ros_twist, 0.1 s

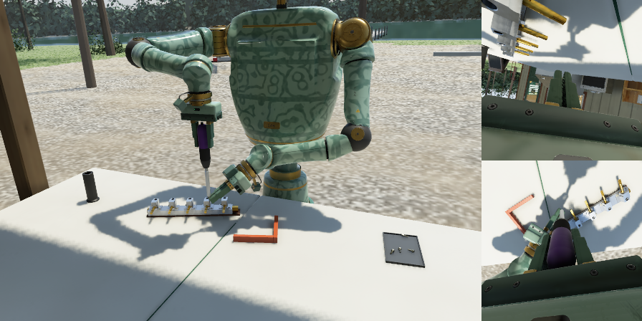R 412 -114 286, 0 1 -100, 7 -100 -1, 32. L 401 -104 101, 59 -61 -53, 71 70 0, 3. Base. Camera 1300 437 618, -84 -41 -35, -42 91 -4

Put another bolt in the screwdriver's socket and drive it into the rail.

right_twist: {linear: {x: 0.003, y: -0.004, z: 0.000}, angular: {x: 0.02, y: 0.01, z: -0.35}}
right_gripper: {position: 0.000}
left_twist: {linear: {x: 0.000, y: 0.000, z: 0.000}, angular: {x: 0.00, y: 0.00, z: 0.00}}
left_gripper: {position: 0.000}
cmd_vel: {linear: {x: 0.000, y: 0.000}, angular: {z: 0.00}}
